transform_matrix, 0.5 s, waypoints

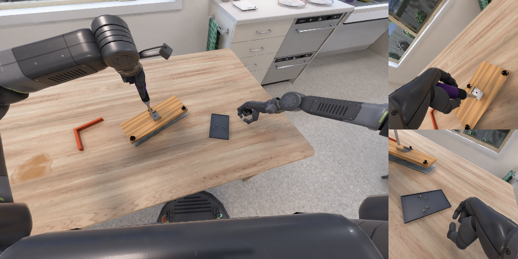R 483 -270 34, -13 28 -95, 87 49 2, 2, tips 17 35 106, 18 59 107, 6 43 74, -10 40 66, -22 39 60. L 496 162 228, -6 9 -99, -97 -25 4, 23, tips 15 -26 124, 23 -65 125, 7 -64 125, -10 -43 56, -22 -42 51. Base. Head -3 53. Camera 107 -5 560, 53 -3 -85, -6 -100 0
right matrix: -0.467 0.874 -0.133 0.483 0.828 0.485 0.281 -0.270 0.310 0.021 -0.950 0.034; gripper: 0.002; thumb: 0.017 0.035 0.106; index: 0.018 0.059 0.107; middle: 0.006 0.043 0.074; ring: -0.010 0.040 0.066; little: -0.022 0.039 0.060
left matrix: 0.247 -0.967 -0.063 0.496 -0.964 -0.252 0.087 0.162 -0.100 0.040 -0.994 0.228; gripper: 0.023; thumb: 0.015 -0.026 0.124; index: 0.023 -0.065 0.125; middle: 0.007 -0.064 0.125; ring: -0.010 -0.043 0.056; little: -0.022 -0.042 0.051
base: 0.000 0.000 0.000
head: -0.059 0.922

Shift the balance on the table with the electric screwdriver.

right matrix: -0.467 0.874 -0.133 0.483 0.828 0.485 0.281 -0.270 0.311 0.021 -0.950 0.034; gripper: 0.001; thumb: 0.018 0.035 0.106; little: -0.021 0.039 0.060
left matrix: 0.424 -0.902 -0.078 0.494 -0.899 -0.430 0.081 0.159 -0.106 0.036 -0.994 0.229; gripper: 0.008; thumb: 0.017 -0.050 0.116; index: 0.022 -0.050 0.120; middle: 0.006 -0.057 0.122; little: -0.021 -0.042 0.051
